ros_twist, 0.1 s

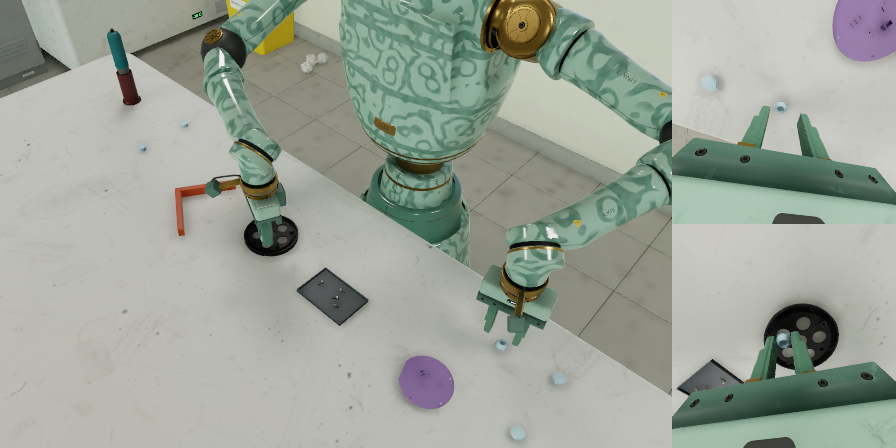R 503 -9 795, 0 0 -100, -43 -90 0, 21. L 379 463 806, 0 -1 -100, 21 -98 1, 40. Camera 989 649 1630, -51 -49 -71, -69 72 0

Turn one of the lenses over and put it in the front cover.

right_twist: {linear: {x: 0.000, y: 0.000, z: 0.000}, angular: {x: 0.00, y: 0.00, z: 0.55}}
right_gripper: {position: 0.019}
left_twist: {linear: {x: 0.000, y: 0.000, z: 0.000}, angular: {x: 0.00, y: 0.00, z: 0.00}}
left_gripper: {position: 0.040}
